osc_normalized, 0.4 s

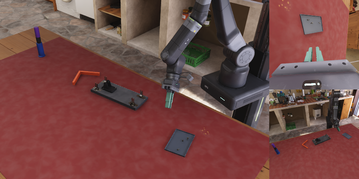R 512 32 105, 46 47 -75, 69 34 64, 12. Base. Camera 1177 883 971, -40 -71 -59, -87 49 0

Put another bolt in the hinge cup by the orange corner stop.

[-0.107, 0.227, -0.047, 0.413, 0.225, -0.535, 0.78, 0.000, 0.000, 0.000]
